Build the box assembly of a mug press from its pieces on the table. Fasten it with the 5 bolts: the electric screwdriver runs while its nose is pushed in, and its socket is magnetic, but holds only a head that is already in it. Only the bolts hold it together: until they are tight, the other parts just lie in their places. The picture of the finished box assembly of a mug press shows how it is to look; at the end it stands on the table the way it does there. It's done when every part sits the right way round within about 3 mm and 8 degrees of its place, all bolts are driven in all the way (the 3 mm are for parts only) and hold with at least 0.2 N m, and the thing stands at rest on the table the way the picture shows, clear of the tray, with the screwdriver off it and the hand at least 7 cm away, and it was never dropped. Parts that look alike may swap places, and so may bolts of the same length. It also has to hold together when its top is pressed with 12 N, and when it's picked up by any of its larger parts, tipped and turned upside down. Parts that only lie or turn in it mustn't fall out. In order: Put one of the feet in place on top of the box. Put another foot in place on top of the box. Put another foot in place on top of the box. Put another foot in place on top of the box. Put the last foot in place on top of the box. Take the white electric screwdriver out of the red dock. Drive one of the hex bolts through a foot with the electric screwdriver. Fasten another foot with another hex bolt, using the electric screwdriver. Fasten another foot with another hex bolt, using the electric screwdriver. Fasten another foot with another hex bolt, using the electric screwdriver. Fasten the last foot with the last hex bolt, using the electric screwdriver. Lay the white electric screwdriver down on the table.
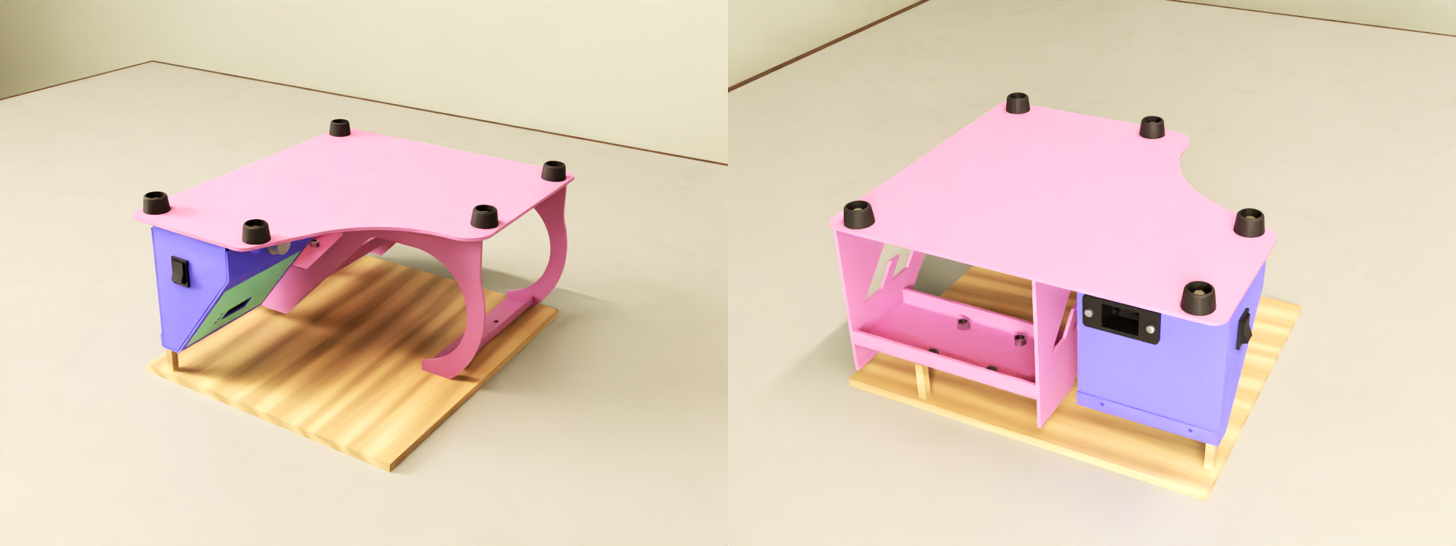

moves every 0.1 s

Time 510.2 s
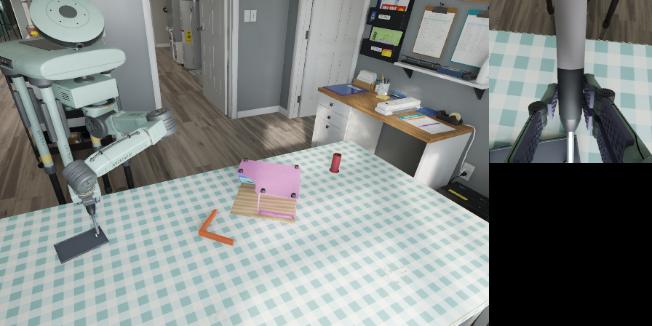C532 R365672461469581550585500552030e426615510

R493500496
R493499496
R494497497
R496495498e497495498
R495495499500497500500
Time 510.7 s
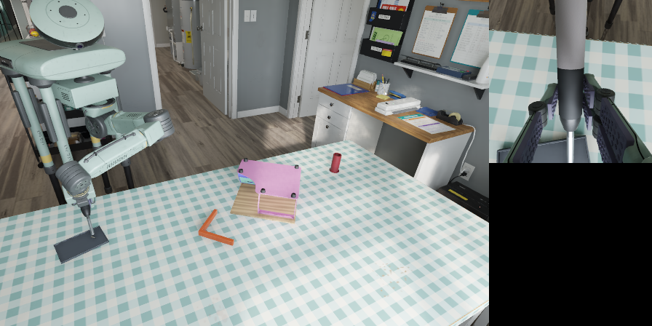C532 R362671459469581550585500552030e424614508

R491496498499493499500
R485497494498486498500
R476498487497477497500e503497506
R472499481497471498500e505505506
R474499478498468500500
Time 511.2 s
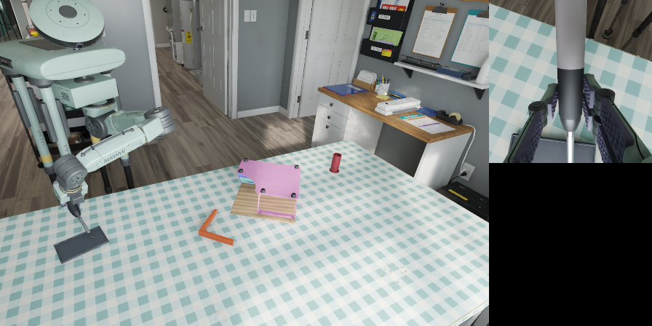C532 R352670455459584535564499577030e425613510

R478497476499468502500
R482495474500469503500
R486495476501473504500e504505505
R492495482501480504500e505511504
R497496489501488503500
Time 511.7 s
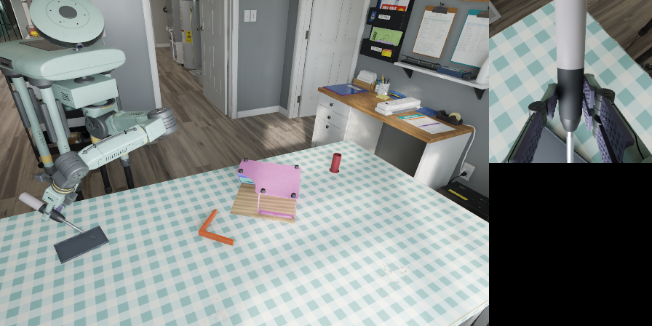C532 R342669444444582512521500598030e427615512

R499497495500495502500
hold
hold
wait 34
R501500500
R507502498500499500500
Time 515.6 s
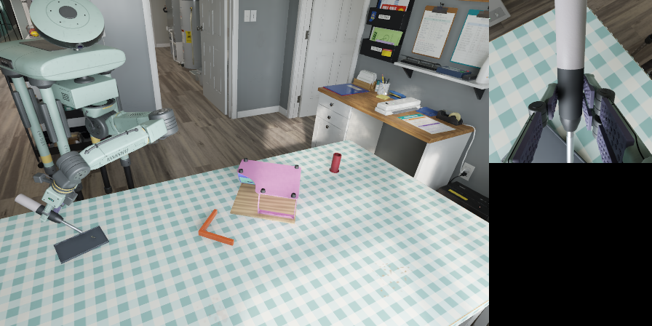C532 R342668442442581508514500599030e427615512

R513503496500498500500
R515504495500498501500
R513505495500498501500
R509506497
R505506499500499500500
